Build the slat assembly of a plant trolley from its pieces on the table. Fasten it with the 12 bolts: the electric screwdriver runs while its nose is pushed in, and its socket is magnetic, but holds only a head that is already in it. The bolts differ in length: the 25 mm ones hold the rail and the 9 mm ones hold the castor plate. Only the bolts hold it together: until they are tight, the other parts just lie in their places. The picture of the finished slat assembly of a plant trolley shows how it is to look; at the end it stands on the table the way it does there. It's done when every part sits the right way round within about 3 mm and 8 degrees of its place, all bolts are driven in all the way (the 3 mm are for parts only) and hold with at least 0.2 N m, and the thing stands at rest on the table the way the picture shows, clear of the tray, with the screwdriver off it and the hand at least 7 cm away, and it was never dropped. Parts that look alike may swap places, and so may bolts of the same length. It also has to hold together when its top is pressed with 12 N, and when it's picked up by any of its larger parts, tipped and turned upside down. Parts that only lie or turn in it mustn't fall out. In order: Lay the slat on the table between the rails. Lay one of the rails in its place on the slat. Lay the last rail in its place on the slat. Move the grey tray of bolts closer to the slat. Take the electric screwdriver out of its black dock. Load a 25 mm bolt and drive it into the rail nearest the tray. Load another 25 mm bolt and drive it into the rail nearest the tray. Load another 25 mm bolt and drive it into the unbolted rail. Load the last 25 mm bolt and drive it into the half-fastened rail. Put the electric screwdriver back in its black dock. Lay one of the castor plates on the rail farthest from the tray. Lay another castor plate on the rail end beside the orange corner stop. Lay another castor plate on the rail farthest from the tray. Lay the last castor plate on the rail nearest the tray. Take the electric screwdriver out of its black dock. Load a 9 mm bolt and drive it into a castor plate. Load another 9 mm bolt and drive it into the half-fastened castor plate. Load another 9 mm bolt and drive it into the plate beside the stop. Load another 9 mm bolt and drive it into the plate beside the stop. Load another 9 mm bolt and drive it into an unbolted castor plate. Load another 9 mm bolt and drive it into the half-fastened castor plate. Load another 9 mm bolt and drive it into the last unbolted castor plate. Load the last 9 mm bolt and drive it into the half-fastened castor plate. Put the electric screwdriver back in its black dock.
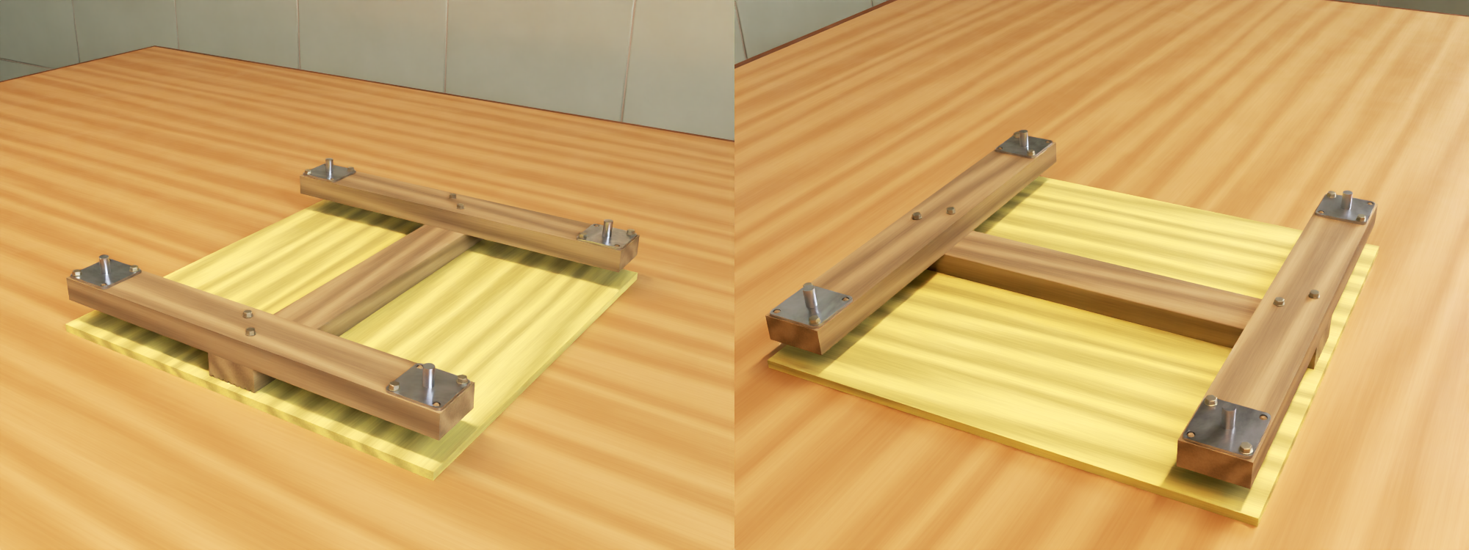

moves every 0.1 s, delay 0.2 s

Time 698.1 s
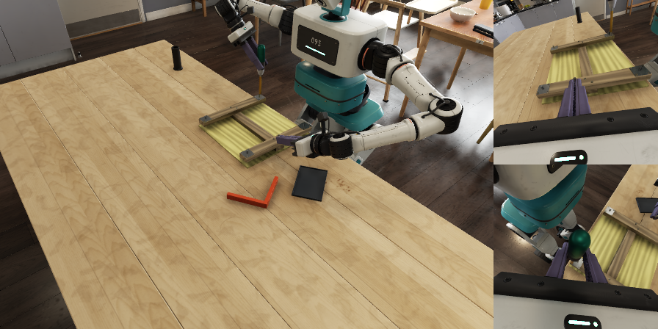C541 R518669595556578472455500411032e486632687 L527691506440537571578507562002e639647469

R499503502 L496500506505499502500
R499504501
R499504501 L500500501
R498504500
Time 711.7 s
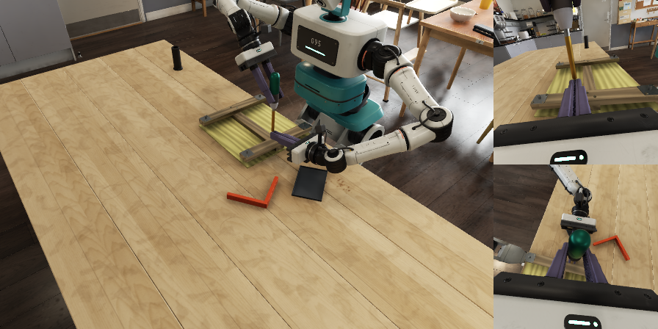C541 R525656509543577454427500432032e481608614 L523691511435516574575500566002e636653469

L500497500505499505500
L500497500504499504500
R500505501
R500503501501500501500
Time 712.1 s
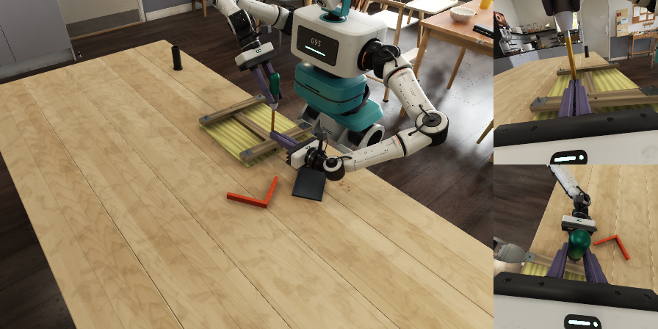C541 R525656509543577454427500432032e481609614 L523690511435504575576500566003e635658470

R501501501
R501499500
R501499500
R500500500
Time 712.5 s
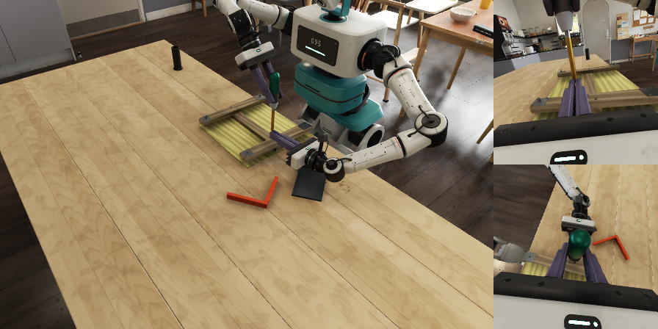C541 R525655509543578454427500432032e482608613 L522690511434503575575501566002e635658470

hold
hold
hold
hold
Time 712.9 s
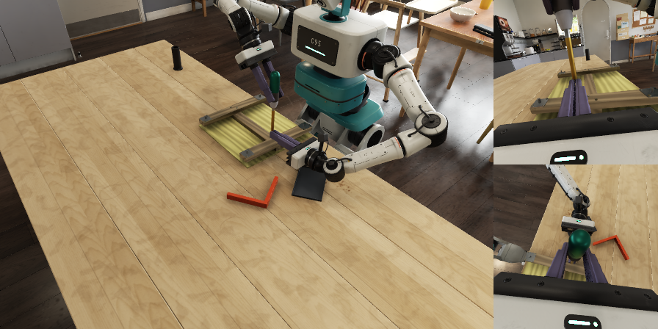C541 R525655509543578454427500432032e482608613 L522690511434502575575501566002e635658470

hold
hold
hold
L500499500500500500514
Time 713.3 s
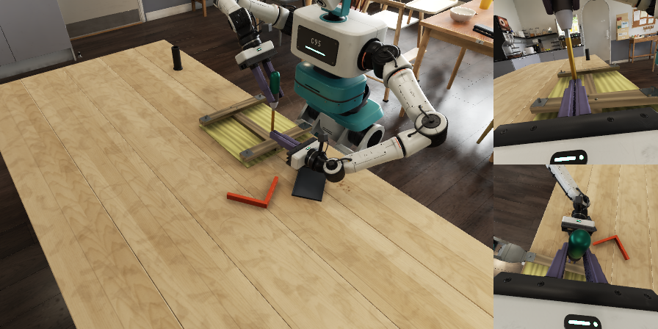C541 R525655509543578454427500432032e482608613 L522690511434503575575501566002e635658470

L500499500500500500511
hold
R500500500
L501502500
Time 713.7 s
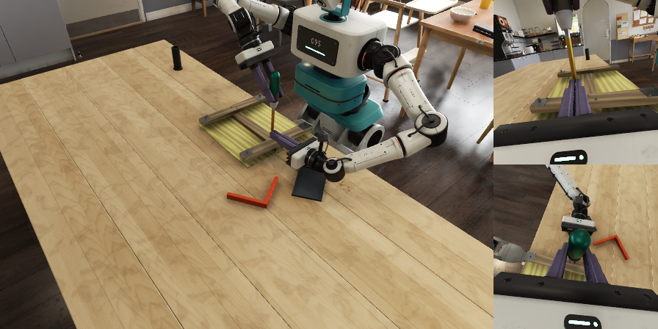C541 R525655509543578454427500432032e482608613 L522690511434503575575500566009e635658470

hold
hold
hold
hold
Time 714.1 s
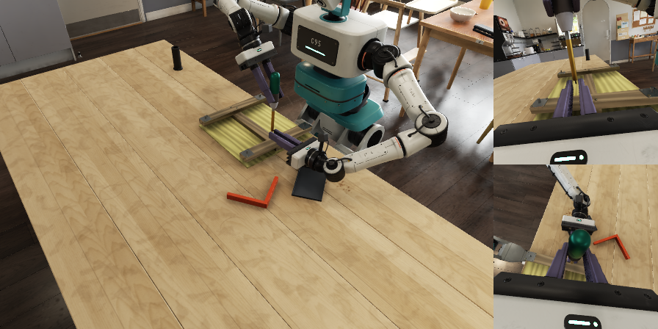C541 R525655509543578455427500432032e482608613 L523690511434503575575501566013e635658470

hold
hold
R499499503 L504499497
R497499507 L508499492
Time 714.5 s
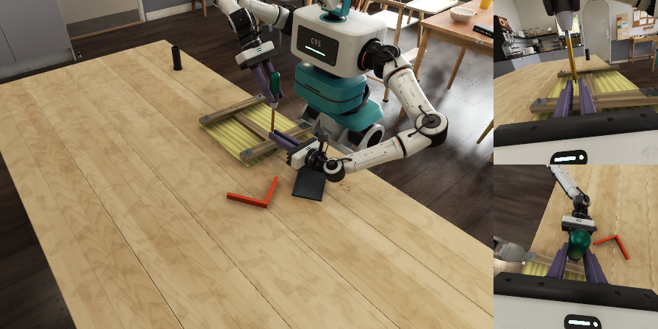C541 R525655509543578454427500432032e482608613 L523690511434503575575501566013e635658470

R496498515500499500500 L510500489
R495498524 L510500489
R494499534500498500500 L506500493
R493501542500497500500e491500538
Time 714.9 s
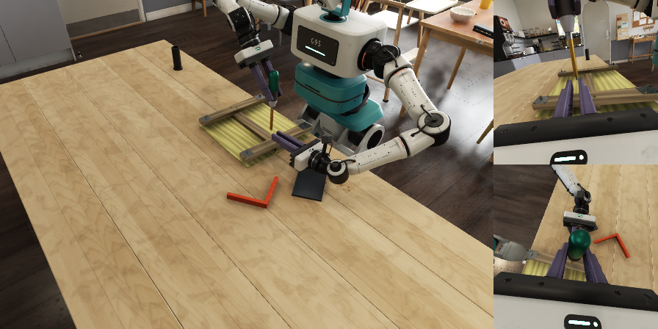C541 R524655514543578455427500431032e480608619 L526690507434503575575500566013e638657470

R494501546500496500500 L500500500
R495501549501496500500
R495501550501496500500
R495501549500496500500
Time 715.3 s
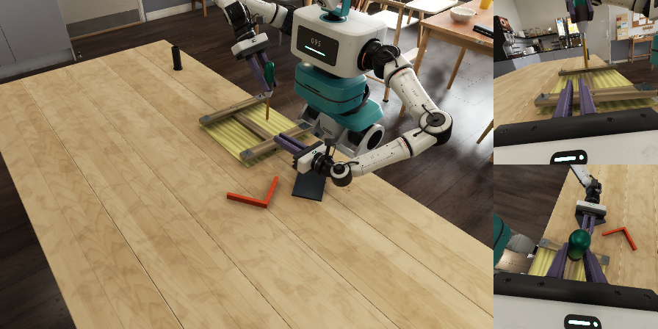C541 R521656532545578456430499428032e476609638 L527690506434503575575500566013e638657470

R495504549501496500500
R495507550501496500500
R495507549501497499500
R495506549501497499500
